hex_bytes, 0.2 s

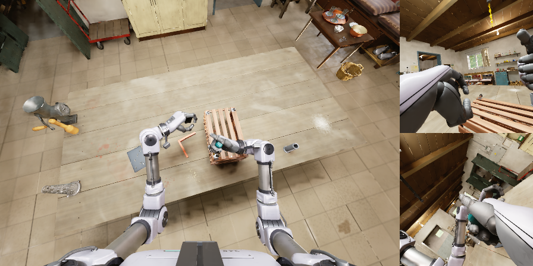R 35 524 112, -75 -17 -64, -64 -10 76, 0, tips 68 94 79, 21 33 69, 5 29 63, -10 28 61, -27 40 71. L -25 594 280, 76 64 14, -37 59 -72, 1, tips 16 -35 109, 22 -58 109, 5 -44 74, -11 -40 66, -27 -38 60. Base. Head 0 69. Camera 869, 0 93 36, 100 0 0

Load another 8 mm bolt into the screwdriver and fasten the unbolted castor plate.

8067FB805800800800FED800800800800800800800800800800800800800800800800800800800800800FD1800800800800800800800800800800800800800800800800800800800800
